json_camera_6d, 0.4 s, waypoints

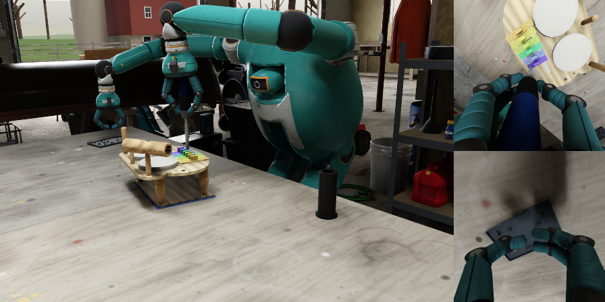R -463 -86 1627, 2 96 26, 92 -13 38, 7, tips 0 -12 130, 12 11 131, -12 11 131. L -111 -112 1081, 9 96 27, -99 5 15, 17, tips 0 18 145, 12 -17 146, -12 -16 147. Base. Camera 383, -3 -96 -26
{"right": {"position": [-0.463, -0.086, 1.627], "rotation": [-0.397, -0.232, 0.888, 0.918, -0.125, 0.377], "gripper": 0.007, "thumb": [0.000, -0.012, 0.130], "index": [0.012, 0.011, 0.131], "middle": [-0.012, 0.011, 0.131]}, "left": {"position": [-0.111, -0.112, 1.081], "rotation": [-0.131, 0.282, -0.950, -0.987, 0.052, 0.151], "gripper": 0.017, "thumb": [0.000, 0.018, 0.145], "index": [0.012, -0.017, 0.146], "middle": [-0.012, -0.016, 0.147]}, "base": [0.000, 0.000, 0.000]}

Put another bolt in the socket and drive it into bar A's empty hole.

{"right": {"position": [-0.465, -0.085, 1.623], "rotation": [0.365, -0.259, 0.894, 0.931, 0.078, -0.357], "gripper": 0.007, "thumb": [0.000, -0.013, 0.130], "index": [0.012, 0.011, 0.130], "middle": [-0.012, 0.011, 0.131]}, "left": {"position": [-0.111, -0.111, 1.082], "rotation": [-0.131, 0.281, -0.951, -0.987, 0.053, 0.152], "gripper": 0.002, "thumb": [0.000, -0.007, 0.133], "index": [0.012, 0.010, 0.132], "middle": [-0.012, 0.002, 0.139]}, "base": [0.000, 0.000, 0.000]}
